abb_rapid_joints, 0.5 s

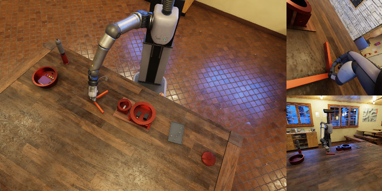R joints 111 28 -16 78 -80 25 55, 546 -390 34, 3 0 -100, 100 4 3, 0, tips 14 33 90, 16 44 91, 6 37 56, -8 35 50. Torso joints 771. Base. Camera 1151 -87 1168, -52 2 -85, -13 99 10
MoveAbsJ [110.8,28.1,-15.7,77.8,-80.4,25.4,55.1], vmax, fine, tool0;
g_MoveTo 0.0;
Set_thumb [14.5,33.4,90.2];
Set_index [15.9,44.3,91.3];
Set_middle [5.7,37.0,56.2];
Set_ring [-8.2,34.7,49.9];
Set_torso [771.2];
Set_base [0.0,0.0,0.0];

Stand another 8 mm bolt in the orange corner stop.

MoveAbsJ [109.2,28.7,-15.5,76.5,-80.2,25.9,54.8], vmax, fine, tool0;
Set_thumb [14.2,35.3,89.3];
Set_index [16.7,41.0,90.3];
Set_middle [5.7,37.1,55.6];
Set_ring [-8.2,34.7,50.0];
Set_base [0.0,-0.1,0.0];
